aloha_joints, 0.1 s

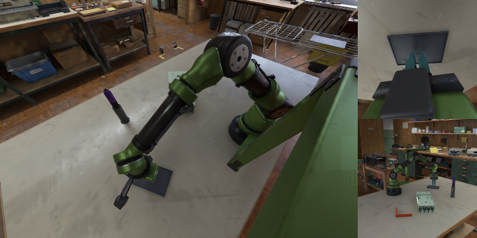R joints -52 47 27 83 -41 65 124, 173 469 35, 0 0 -100, -83 -55 1, 13. Camera 31 449 536, 41 -41 -81, -71 -71 0
[-0.913, 0.827, 0.468, 1.445, -0.720, 1.143, 2.158, 0.14]

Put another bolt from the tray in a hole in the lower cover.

[-0.911, 0.823, 0.471, 1.444, -0.721, 1.148, 2.147, 0.14]
